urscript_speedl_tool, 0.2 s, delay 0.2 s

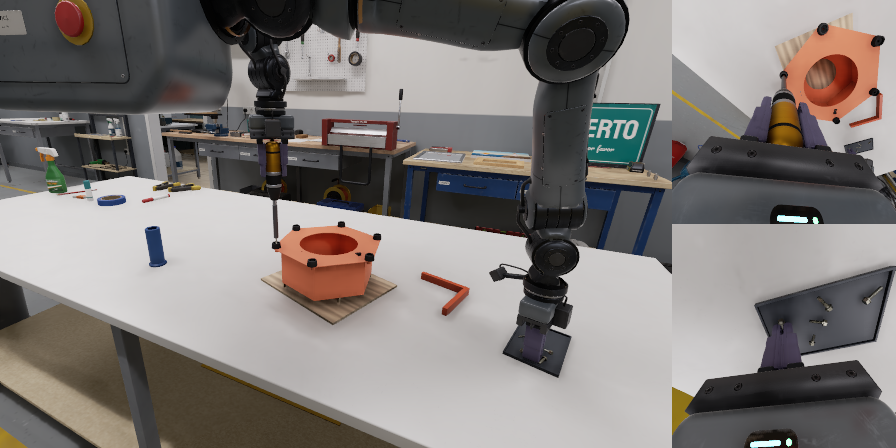R 388 445 541, 4 100 -4, 71 0 71, 3. L -141 151 786, 0 100 0, 97 0 25, 35. Base. Camera 1221, 1 33 94, 100 -2 0

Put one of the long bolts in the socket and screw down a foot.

speedl(in_tool([0.000, -0.003, -0.058, 0.00, 0.00, 0.00]), a=5) # right
rq_move(254) # right
speedl(in_tool([0.001, -0.001, 0.009, 0.00, 0.00, 0.00]), a=5) # left
rq_move(255) # left
set_base([0.000, 0.000, 0.00])
